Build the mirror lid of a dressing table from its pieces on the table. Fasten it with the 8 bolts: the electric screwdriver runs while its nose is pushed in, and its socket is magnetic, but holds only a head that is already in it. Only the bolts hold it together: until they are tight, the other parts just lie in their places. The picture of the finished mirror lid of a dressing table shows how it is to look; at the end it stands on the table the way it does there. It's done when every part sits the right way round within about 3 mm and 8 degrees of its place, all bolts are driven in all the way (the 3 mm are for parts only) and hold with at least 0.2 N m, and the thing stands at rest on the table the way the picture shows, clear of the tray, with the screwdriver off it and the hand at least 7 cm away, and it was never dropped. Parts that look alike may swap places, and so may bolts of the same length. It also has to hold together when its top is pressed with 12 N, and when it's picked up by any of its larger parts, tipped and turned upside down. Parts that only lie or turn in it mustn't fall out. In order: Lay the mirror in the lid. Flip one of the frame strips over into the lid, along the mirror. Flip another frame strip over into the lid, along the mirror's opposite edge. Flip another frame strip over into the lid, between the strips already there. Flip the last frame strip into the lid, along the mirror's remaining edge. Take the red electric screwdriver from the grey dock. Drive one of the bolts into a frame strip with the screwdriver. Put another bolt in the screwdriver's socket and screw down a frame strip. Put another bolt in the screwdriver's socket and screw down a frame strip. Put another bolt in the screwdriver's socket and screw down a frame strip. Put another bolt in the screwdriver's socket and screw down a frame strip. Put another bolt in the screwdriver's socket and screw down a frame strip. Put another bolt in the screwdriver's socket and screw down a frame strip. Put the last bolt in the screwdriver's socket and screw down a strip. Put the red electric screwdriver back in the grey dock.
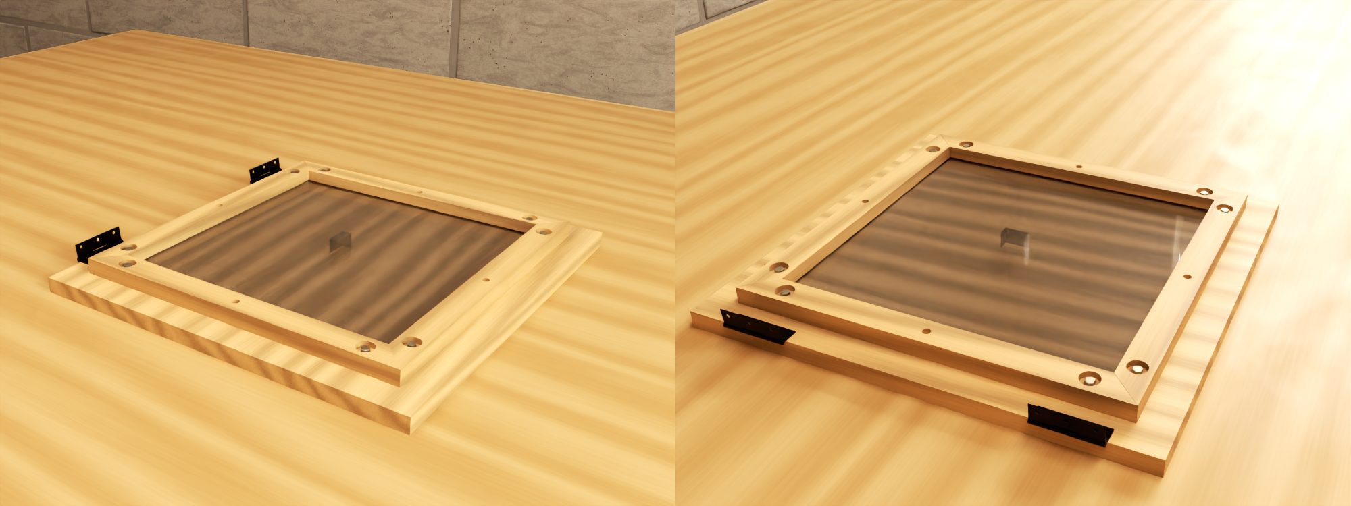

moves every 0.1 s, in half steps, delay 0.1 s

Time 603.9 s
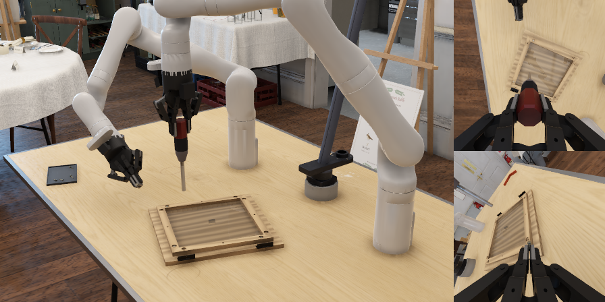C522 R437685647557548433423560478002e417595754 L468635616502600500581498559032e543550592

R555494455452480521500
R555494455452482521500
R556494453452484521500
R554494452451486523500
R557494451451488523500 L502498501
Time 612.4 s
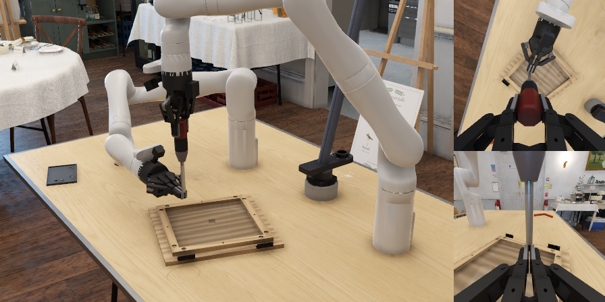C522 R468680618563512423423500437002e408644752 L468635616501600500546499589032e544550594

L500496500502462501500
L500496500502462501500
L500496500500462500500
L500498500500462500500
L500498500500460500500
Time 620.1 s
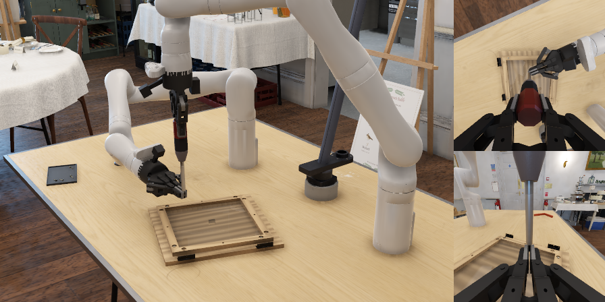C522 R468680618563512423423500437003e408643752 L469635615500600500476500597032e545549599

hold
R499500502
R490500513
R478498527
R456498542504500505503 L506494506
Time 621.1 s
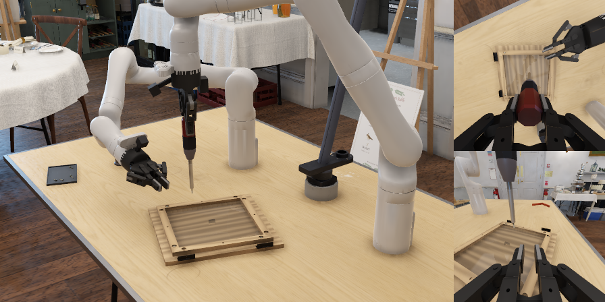C522 R451680633560527425422499437015e412623762 L475636621499600501476499597032e551546600

R416512565526498524500 L565520559
R415514562528498524500 L563522556
R415514558528498524500 L562522557
R414514560528498524500e522426469 L562522557
R413512562528498524500 L564520558
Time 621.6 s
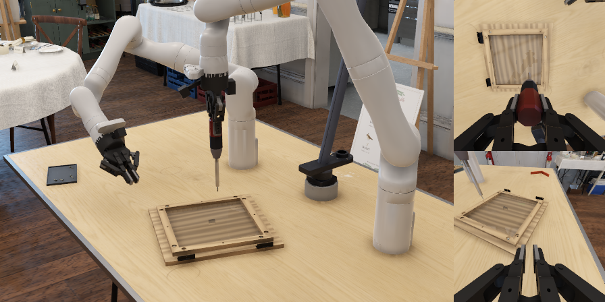C522 R426683652550559437423497436012e419595760 L494643638499600500476499597032e563540606

R414510560528498524500 L565520557
R415510562528496524500 L560526552
R414510564528496524500 L549530543
R411510565529498523500 L531532526
R411510565529498523500 L514528512
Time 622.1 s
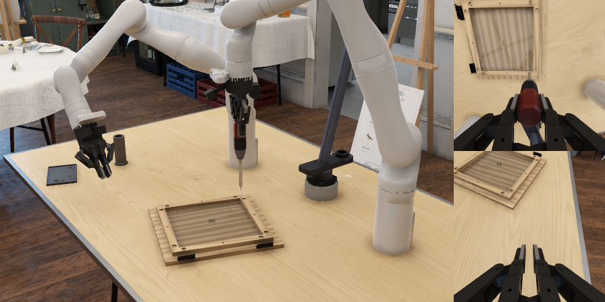C522 R405685668537580453425496434012e423584754 L508650651499600500476500597032e567539609

R410510567528498524500 L503518502
R411512565528498524500
R409512564528498524500
R410512562529498523500
R409510564529498523500
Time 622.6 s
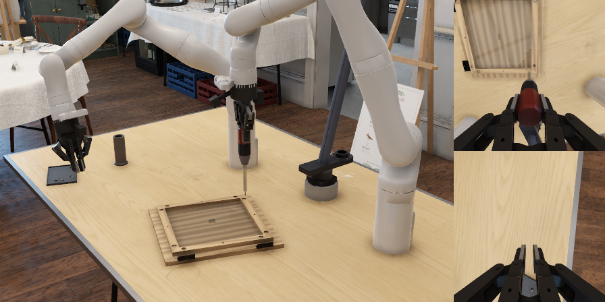C522 R381688685519595475427497432012e424580746 L510654652499600500476499597032e566539610

R410510562529496523500
R420520558527498522500
R433534547522498519500
R456540530514498512500
R481538514508498507500
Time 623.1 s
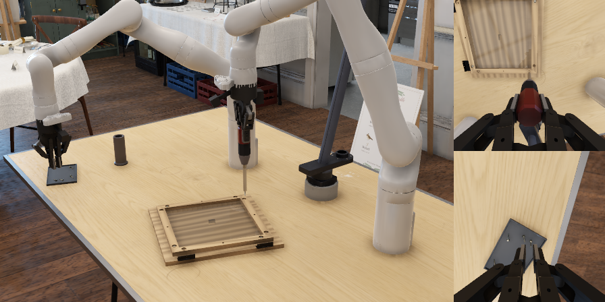C522 R359692702501600498428500430012e421582737 L510654652499600500476499597032e566539610

R495524502
R500512500
hold
hold
hold
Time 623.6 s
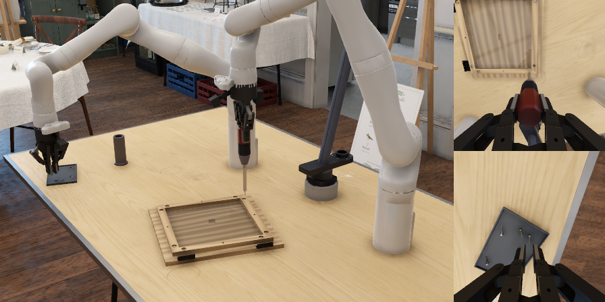C522 R357698704499600502429500430012e420584736 L510654652499600500476499597032e566539610

hold
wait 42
L498506499
L497512498
L497514498
L497508498
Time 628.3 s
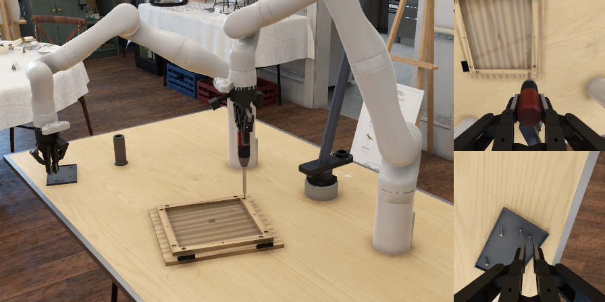C522 R357698704499600502429500430012e420584736 L510656652500600500476500597032e565540610

L497504498
L498502499
L500500500
L503500499
hold
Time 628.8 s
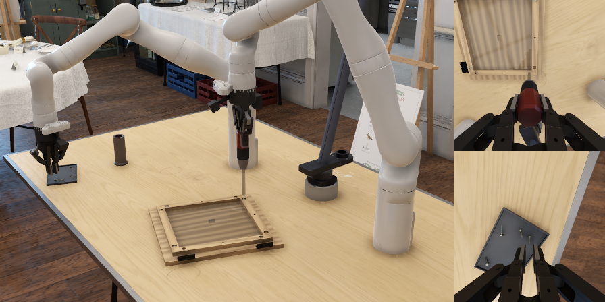C522 R357698704499600502429500430012e420584736 L509657652499600501476499597032e565540610

L499498502
L500498500
hold
hold
L501498498
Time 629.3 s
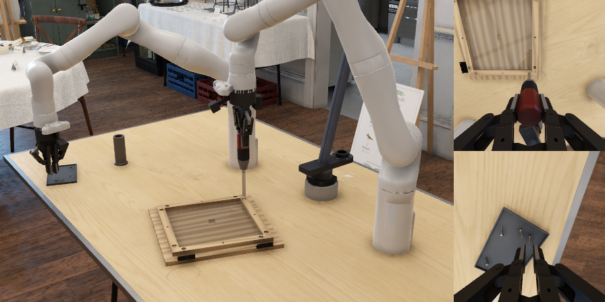C522 R357698704499600502429500430012e420584736 L509657652499600501476499597032e565540610

L500500500
L499500502
L499502502
L500504500
hold
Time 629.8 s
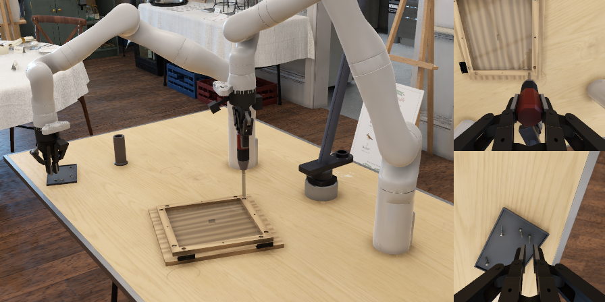C522 R357698704499600502429500430012e420584736 L509658652499600500476499597032e564540610

hold
hold
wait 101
R500506500500500500497 L500502500
R500518500500500500505 L500506500
R499526502 L500510500
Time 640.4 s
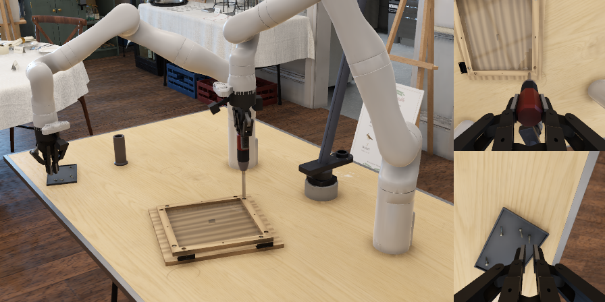C522 R357698704499600502429500430012e419585736 L509659652499600501476499597032e564540611

R499522502 L500510500
R499516502 L500510500
R500514500 L501512498
R500512500
hold
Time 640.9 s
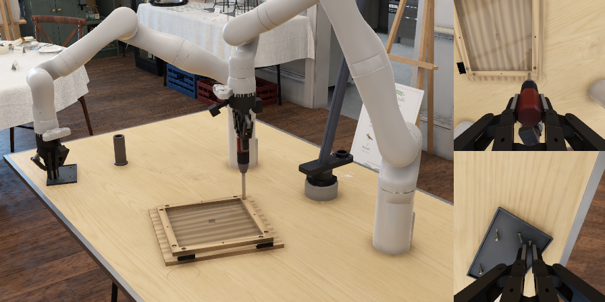C522 R356703704499600502429500430007e418587736 L509660652500600500476499597032e563541611

hold
R500506500500500500495 L501508498
hold
hold
hold
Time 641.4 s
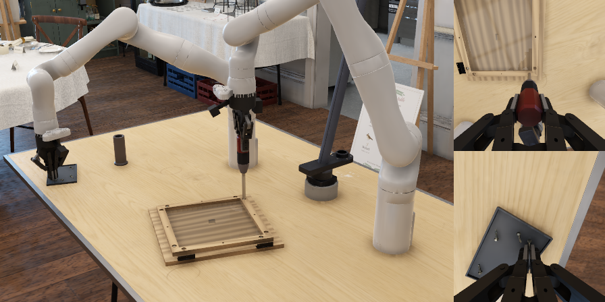C522 R356703704498600502429500430002e418587736 L509660652499600501476499597032e563541611

hold
L501510498
hold
hold
hold
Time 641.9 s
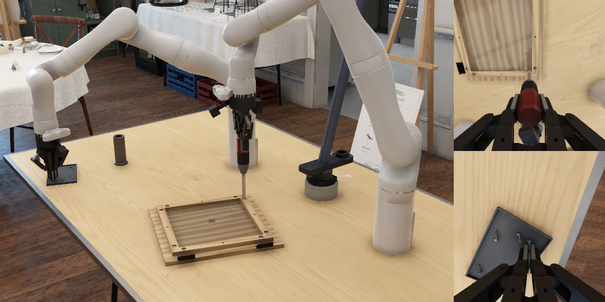C522 R356703704498600502429500430002e418587736 L509661652500600501476499597032e563541611

hold
L501510498
hold
hold
hold
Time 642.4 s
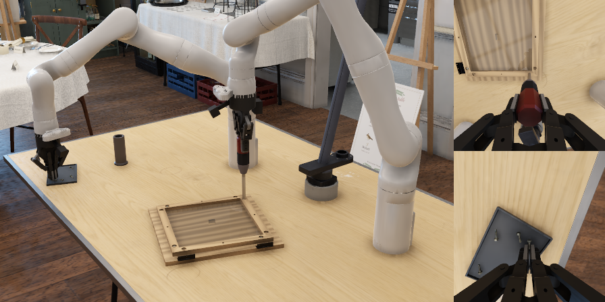C522 R356703704498600502429500430002e418587736 L509661652499600501476499597032e563541611

L500510500
hold
hold
L502510501
hold
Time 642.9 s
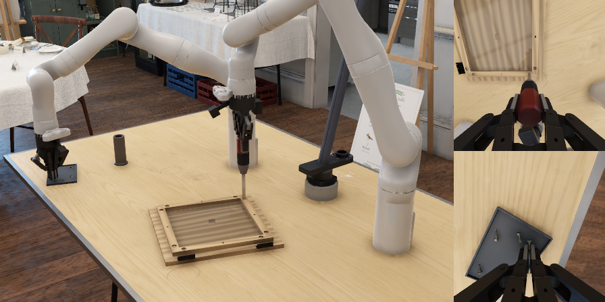C522 R356703704498600502429500430002e418587736 L509661652500600500476500597032e563541611

hold
L501510498
hold
hold
hold
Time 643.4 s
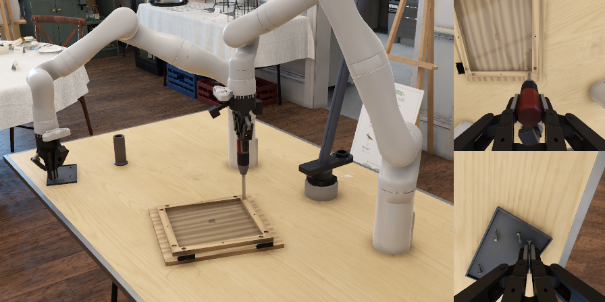C522 R356703704498600502429500430002e418587736 L509661652500600500476500597032e563541611

hold
hold
L501510498
hold
L500510500
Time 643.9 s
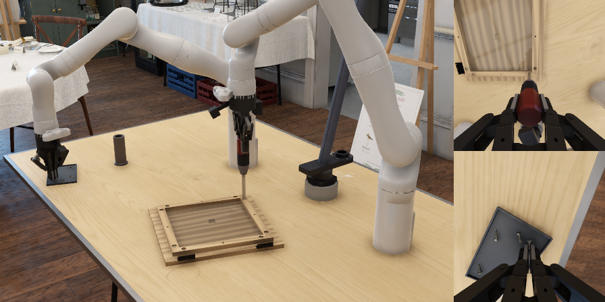C522 R356703704498600502429500430002e418587736 L509662652499600500476500597032e563541611

hold
hold
L501510498500500500500
hold
L501512498
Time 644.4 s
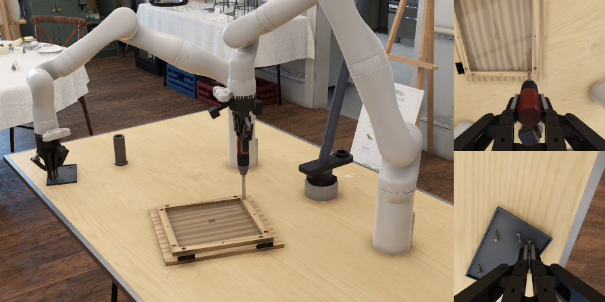C522 R356703704498600502429500430002e418587736 L509662652500600500476500597032e563541611

hold
hold
hold
hold
hold
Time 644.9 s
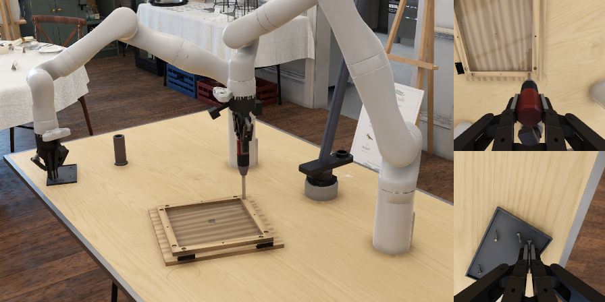C522 R356703704498600502429500430002e418587736 L509662652500600500475500597032e563541611

hold
hold
hold
hold
hold
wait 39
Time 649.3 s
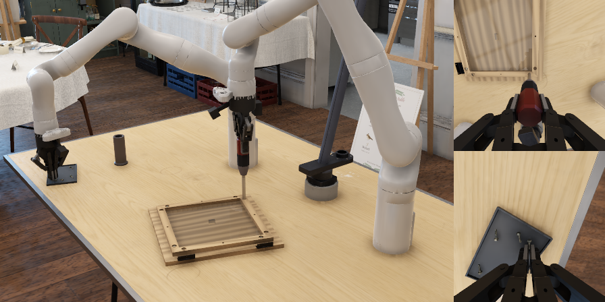C522 R356703704498600502429500430002e418587736 L509662652500600500476500597032e563541611

hold
hold
hold
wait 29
R502504501
R502488501 L501502498
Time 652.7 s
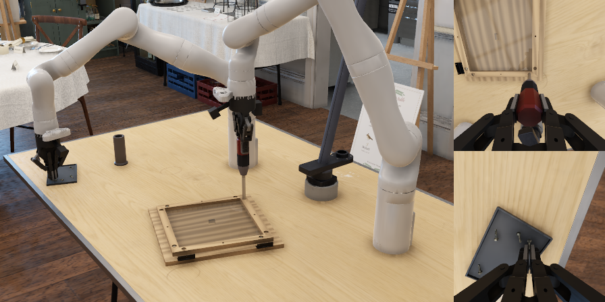C522 R356703704498600502429500430002e418587736 L509662652500600500476500597032e563541611

R504470497 L500496500
R514446487495500497500 L500492500
R533440473489502491500 L500490500
R556456460483502486500 L500482500
R575478443477502480500 L501474498
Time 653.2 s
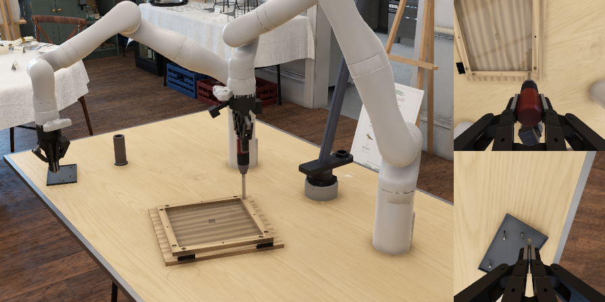C522 R360694701501600498429499430002e421582737 L509661652500600500476500597032e563541611

R585492438474502476500 L494464494
R585492438474502476500 L485452485
R583492437474502476500 L463440468
R583494434472502476500 L443440450
R584496435472502476500 L431446439
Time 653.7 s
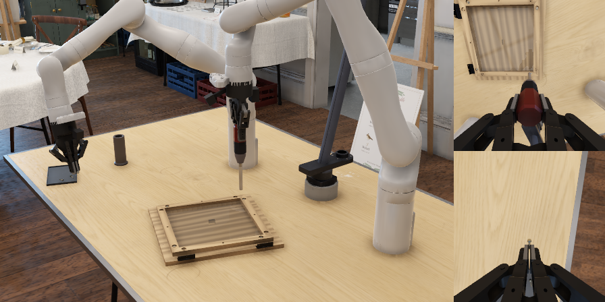C522 R382690685519595476427498432002e423580745 L506650648499600500476500597032e566539608

R582494438473502478500 L429456435
R585492438473502478500 L431466434
R585494438472502476500 L435474436
R585494438472502476500 L436482439
R583494437471502477500 L431486439
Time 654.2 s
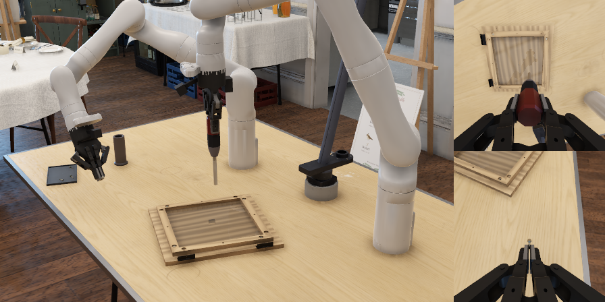C522 R405689668538580454425497434002e422586753 L487639632500600501476499597032e558542603

R584492435474502476500 L433484440
R582494436474502476500 L439484445
R582490436474502476500 L453486458
R584490439472502476500 L467492468
R584490439473502478500 L482494483
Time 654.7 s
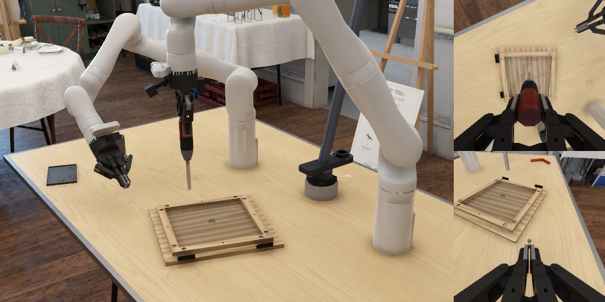C522 R427687650552558437424498435002e417599759 L471635617500600500476500597032e547548599

R582492438473502478500
R583490437474502476500
R581492437474502476500
R575496439477500480500
R570500440482500483500
